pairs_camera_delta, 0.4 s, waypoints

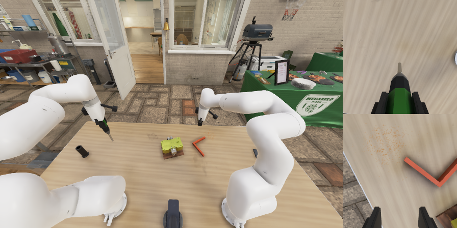R 236 59 915, 1 75 66, -40 61 -69, 50. L -407 50 677, -1 75 66, 30 63 -72, 32. Camera 816, 0 -75 -66

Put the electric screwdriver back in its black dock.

R: position x=+0 y=+0 z=+0 | L: position x=-164 y=+11 z=-2 rotation rx=-0.1 ry=-18.0 rz=-15.1 grip=-10
